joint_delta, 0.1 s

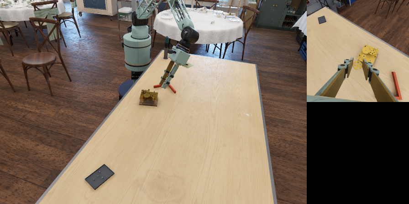R joints 74 53 70 -34 58 116, 143 -993 170, -45 -19 -87, -18 98 -12, 39. Torso joints 57. Base. Camera -55 -2136 867, 9 80 -59, 100 -10 2

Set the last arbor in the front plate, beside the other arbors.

R479497566358493534490
